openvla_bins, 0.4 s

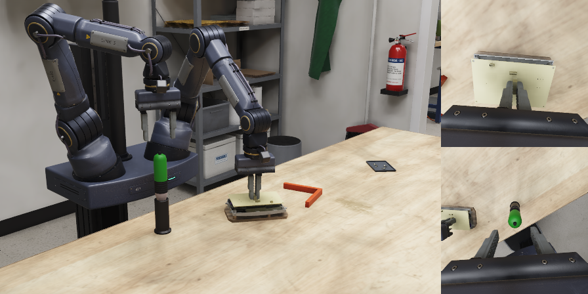R -162 -32 1421, 1 96 28, -95 10 -31, 60. L 100 140 1591, 0 96 29, -99 5 -16, 7. Base. Camera 644, 0 -96 -28

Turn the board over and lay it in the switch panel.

128 128 128 128 128 128 140 128 133 129 128 128 128 0 128 128 128
